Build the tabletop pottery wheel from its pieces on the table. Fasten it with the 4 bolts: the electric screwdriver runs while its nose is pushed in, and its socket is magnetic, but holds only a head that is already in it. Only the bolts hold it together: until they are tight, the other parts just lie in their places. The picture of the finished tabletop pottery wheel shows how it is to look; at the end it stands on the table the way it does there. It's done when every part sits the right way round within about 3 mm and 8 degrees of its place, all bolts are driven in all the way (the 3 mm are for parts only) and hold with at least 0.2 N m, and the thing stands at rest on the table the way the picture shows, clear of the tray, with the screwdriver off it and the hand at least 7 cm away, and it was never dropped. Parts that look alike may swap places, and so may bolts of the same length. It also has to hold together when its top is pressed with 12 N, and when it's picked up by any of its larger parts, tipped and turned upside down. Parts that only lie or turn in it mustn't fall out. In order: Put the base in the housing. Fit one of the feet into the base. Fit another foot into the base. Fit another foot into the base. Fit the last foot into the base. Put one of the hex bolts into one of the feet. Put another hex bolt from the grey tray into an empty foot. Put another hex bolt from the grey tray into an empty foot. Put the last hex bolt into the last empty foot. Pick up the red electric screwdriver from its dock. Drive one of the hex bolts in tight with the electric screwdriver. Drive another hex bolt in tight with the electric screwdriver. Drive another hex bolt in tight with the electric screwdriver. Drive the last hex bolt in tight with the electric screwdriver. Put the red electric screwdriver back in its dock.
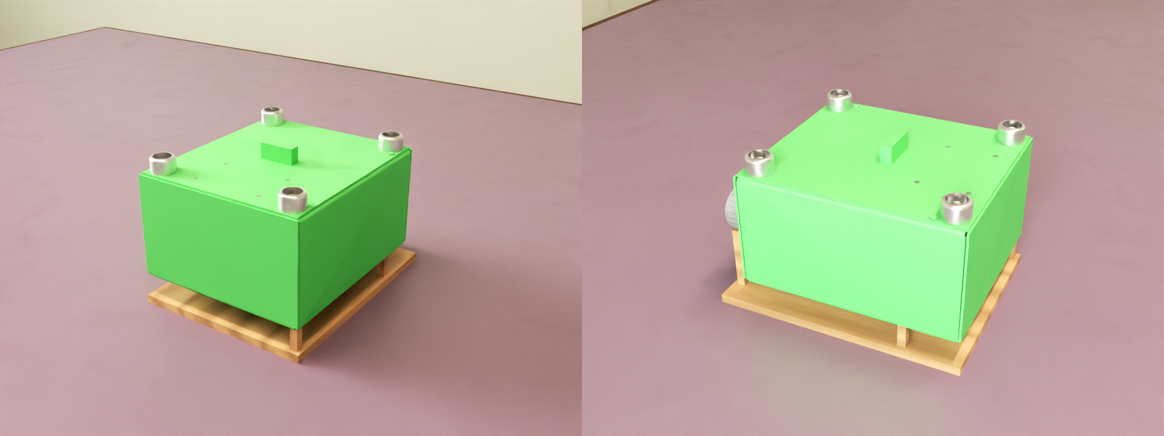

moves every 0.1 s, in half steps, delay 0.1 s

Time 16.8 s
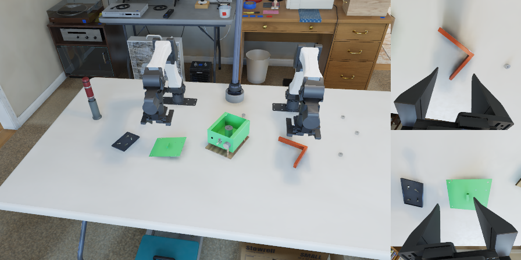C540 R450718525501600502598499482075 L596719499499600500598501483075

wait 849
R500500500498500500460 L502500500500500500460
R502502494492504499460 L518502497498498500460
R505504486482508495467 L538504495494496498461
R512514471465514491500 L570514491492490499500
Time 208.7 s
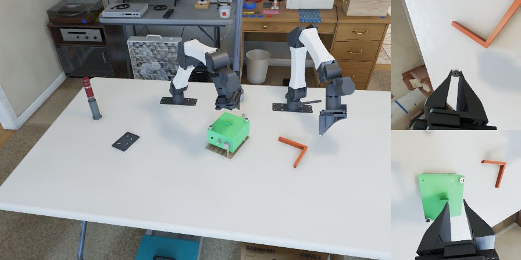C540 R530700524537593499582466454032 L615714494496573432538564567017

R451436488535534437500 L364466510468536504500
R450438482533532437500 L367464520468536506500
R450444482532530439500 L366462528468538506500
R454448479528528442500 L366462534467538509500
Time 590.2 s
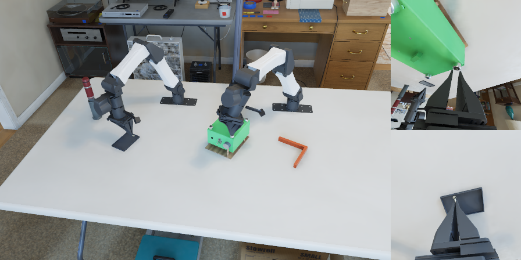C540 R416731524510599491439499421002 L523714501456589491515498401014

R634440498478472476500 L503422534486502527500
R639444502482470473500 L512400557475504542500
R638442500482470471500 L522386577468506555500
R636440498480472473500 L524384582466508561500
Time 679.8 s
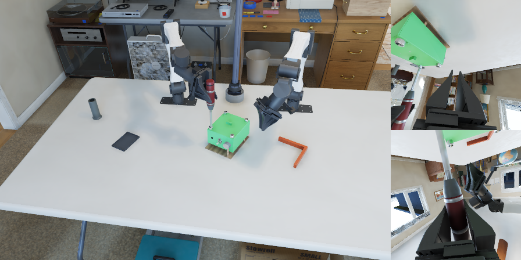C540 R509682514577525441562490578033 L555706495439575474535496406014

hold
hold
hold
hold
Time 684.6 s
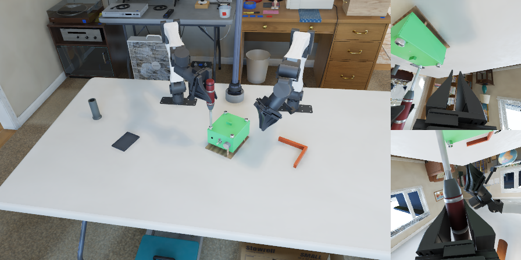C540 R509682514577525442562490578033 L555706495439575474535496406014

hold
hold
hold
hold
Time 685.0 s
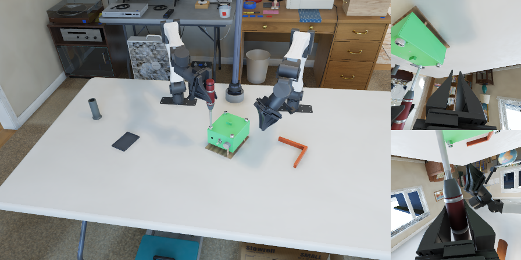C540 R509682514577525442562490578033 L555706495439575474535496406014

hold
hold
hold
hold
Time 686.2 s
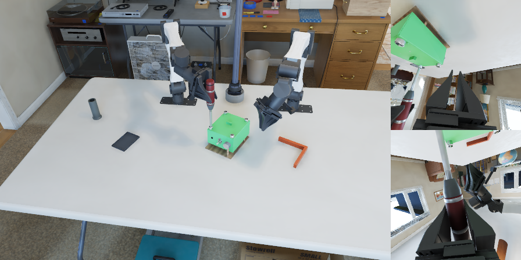C540 R509682514577525442562490578033 L555706495439575474535496406014

hold
hold
hold
hold
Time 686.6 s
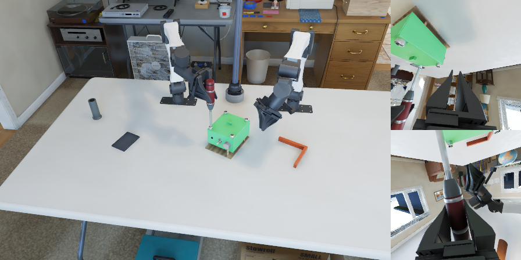C540 R509682514577525442562490578033 L555706495439575474535496406014

hold
hold
hold
hold
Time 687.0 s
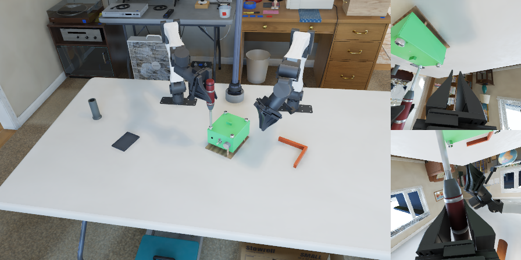C540 R509682514577525442562490578033 L555706495439575474535496406014

hold
hold
hold
hold
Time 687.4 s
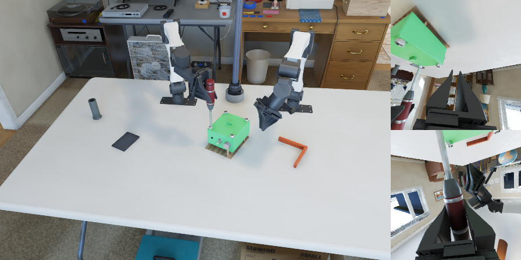C540 R509682514577525442562490578033 L555706495439575474535496406014

hold
hold
hold
hold
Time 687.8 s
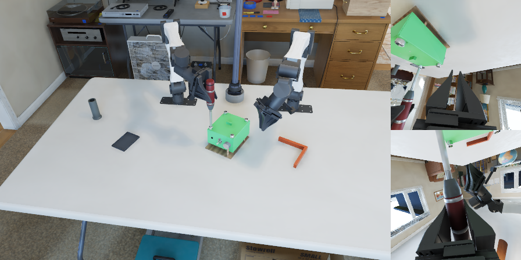C540 R509682514577525442562490578033 L555706495439575474535496406014

hold
hold
hold
hold
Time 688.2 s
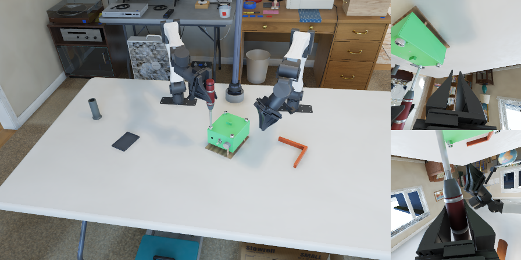C540 R509682514577525442562490578033 L555706495439575474535496406014

hold
hold
hold
hold
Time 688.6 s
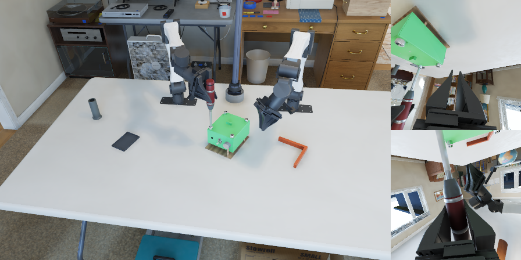C540 R509682514577525442562490578033 L555706495439575474535496406014

hold
hold
hold
hold
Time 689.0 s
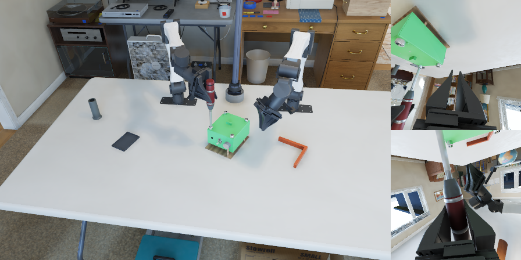C540 R509682514577525442562490578033 L555706495439575474535496406014

hold
hold
R501466492486500495500
R503458486482500495500
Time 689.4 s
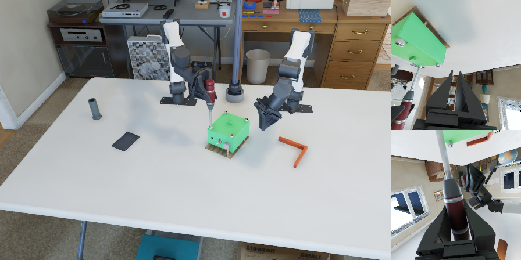C540 R509682514577525442562490578033 L555706495439575474535496406014

R503448488477500494500
R499438492475500494500
R502432498473500494500
R502428502
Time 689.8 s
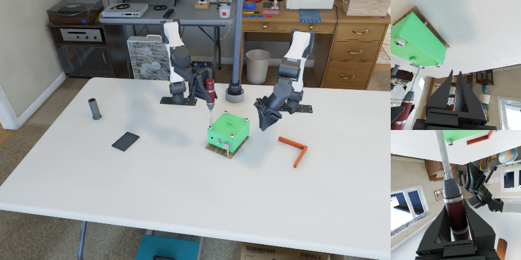C540 R509681514577524441562490578033 L555706495439575474535496406014

R498418502471500494500
R496414502
R498428502
R498446498476498496500
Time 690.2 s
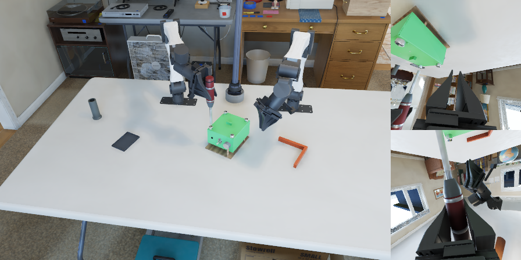C540 R508678515577522440563491577033 L555706495439575474535496406014

R499460492478498496500
R501470486482498497500
R501470486484498497500
R501468486
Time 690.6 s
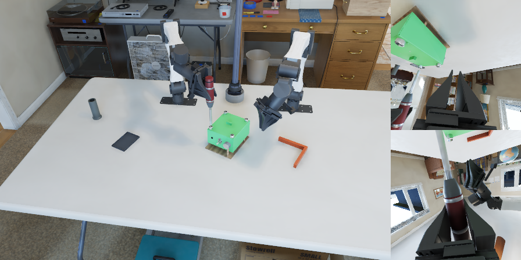C540 R508679514577522440563492577033 L555706495439575474535496406014

hold
hold
hold
hold
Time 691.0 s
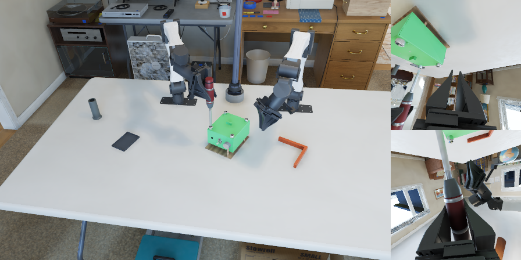C540 R508680514577523440563491577033 L555706495439575474535496406014

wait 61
R504458494
R504452498480498496500
R502450502
hold
R502448502478498496500
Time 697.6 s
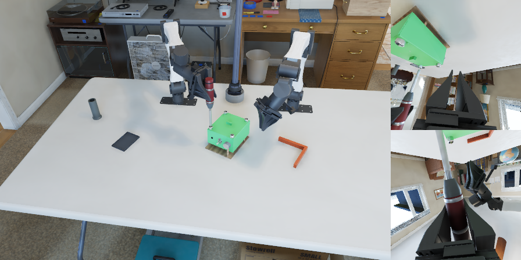C540 R508680514577523440563491577033 L555706495439575474535496406014

hold
hold
hold
hold
hold
hold
hold
hold
R504446498
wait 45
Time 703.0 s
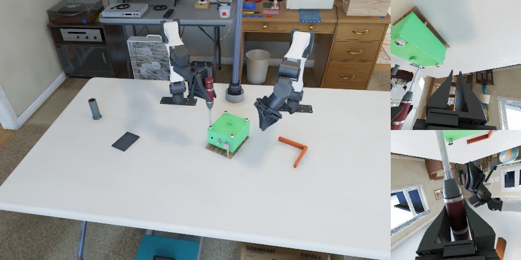C540 R508680515577523440563490577033 L555706495439575474535496406014

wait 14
R503450492480498496500
R505454486482498495500
R507456485
R507456483482498495500
R505454484482498495500
R505452484482498495500
R505450492482498495500
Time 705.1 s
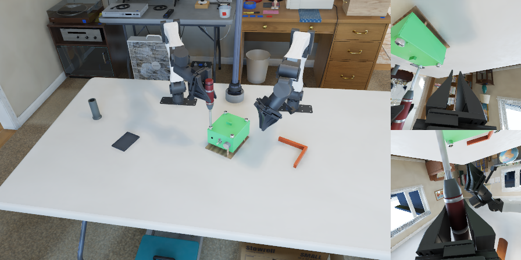C540 R508681514577524441563489577033 L555706495439575474535496406014

R504452496484500495500
R504454494
R505458490
R505458488486498495500
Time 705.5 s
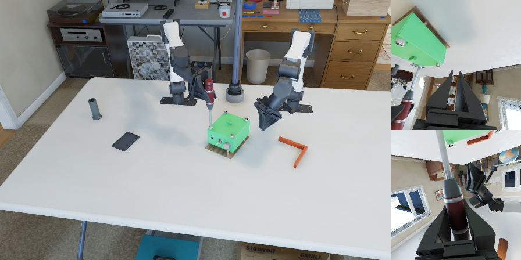C540 R508681514577524441563489577033 L555706495439575474535496406014

R507458485
R505456490484498495500
R502454498482498497500
R502456502482496499500
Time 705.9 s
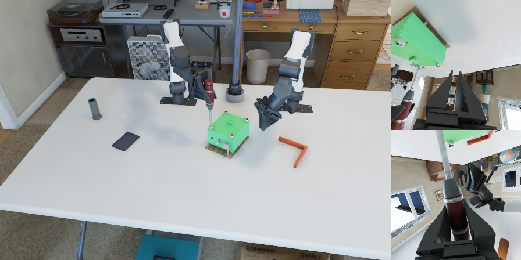C540 R508681514577524441563488577033 L555706495439575474535496406014

R500456502
R504458498484498497500
R505460492486498495500
R503458488
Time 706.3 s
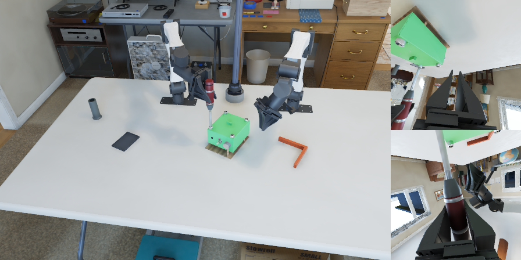C540 R508682514577525441563489577033 L555706495439575474535496406014

hold
hold
R505456490
hold
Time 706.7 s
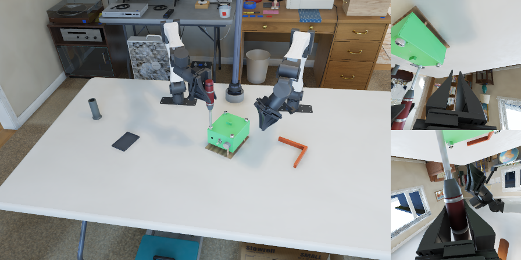C540 R508682514577525441563489577033 L555706495439575474535496406014

hold
hold
hold
hold
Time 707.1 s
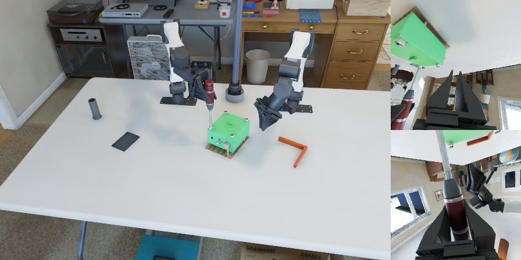C540 R508682514577525441563489577033 L555706495439575474535496406014

hold
hold
hold
hold
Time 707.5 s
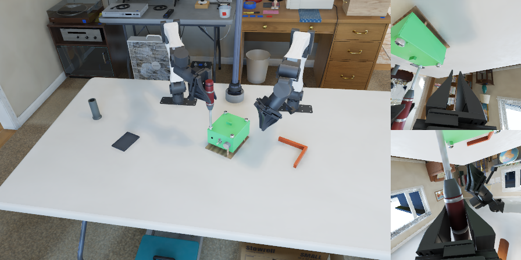C540 R508682514577525441563489577033 L555706495439575474535496406014

hold
hold
hold
hold
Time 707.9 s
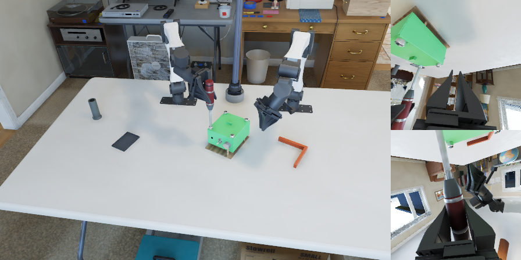C540 R508682514577525441563489577033 L555706495439575474535496406014

hold
hold
hold
hold
